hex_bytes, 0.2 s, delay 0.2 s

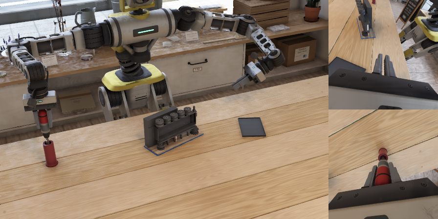R -465 819 1434, -1 100 0, -98 -1 -20, 31. L 275 858 1780, -83 52 -18, -20 0 98, 7. Base. Camera 1752, -2 47 88, 100 4 0

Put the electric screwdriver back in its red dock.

8017FB86F800800800CEE800800800800800800EBE800800800
